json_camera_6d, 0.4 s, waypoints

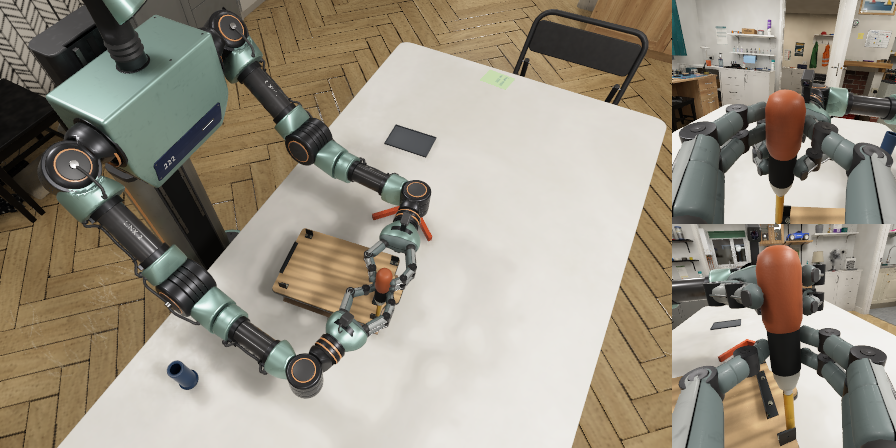R 95 151 959, 66 -61 43, 75 53 -40, 22, tips 0 -19 144, 12 20 147, -12 20 147. L 101 116 925, -38 75 -55, -93 -30 23, 27, tips 0 23 145, 12 -21 146, -12 -21 146. Base. Camera 1088, -5 -56 -83
{"right": {"position": [0.095, 0.151, 0.959], "rotation": [-0.017, -0.587, -0.809, 0.750, 0.528, -0.399], "gripper": 0.022, "thumb": [0.000, -0.019, 0.144], "index": [0.012, 0.020, 0.147], "middle": [-0.012, 0.020, 0.147]}, "left": {"position": [0.101, 0.116, 0.925], "rotation": [-0.010, -0.597, -0.802, -0.927, -0.295, 0.231], "gripper": 0.027, "thumb": [0.000, 0.023, 0.145], "index": [0.012, -0.021, 0.146], "middle": [-0.012, -0.021, 0.146]}, "base": [0.000, 0.000, 0.000]}

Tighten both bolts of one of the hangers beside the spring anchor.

{"right": {"position": [0.095, 0.153, 0.960], "rotation": [-0.013, -0.586, -0.810, 0.749, 0.531, -0.397], "gripper": 0.007, "thumb": [0.000, 0.011, 0.129], "index": [0.012, -0.009, 0.134], "middle": [-0.012, -0.008, 0.134]}, "left": {"position": [0.102, 0.118, 0.928], "rotation": [-0.011, -0.594, -0.804, -0.927, -0.296, 0.232], "gripper": 0.012, "thumb": [0.000, -0.009, 0.128], "index": [0.012, 0.006, 0.134], "middle": [-0.012, 0.005, 0.136]}, "base": [0.000, 0.000, 0.000]}
